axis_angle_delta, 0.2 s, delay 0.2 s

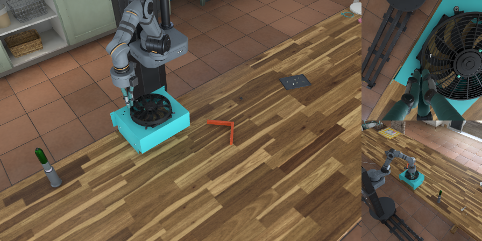R 394 -357 179, 0 0 -100, 25 97 0, 5. Base. Camera 1433 -791 1205, -57 39 -72, 60 80 -4

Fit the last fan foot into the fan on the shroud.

position: 0.0 -0.1 -0.2; rotation: 0.85 0.30 -0.43 0.1; gripper: 0.0
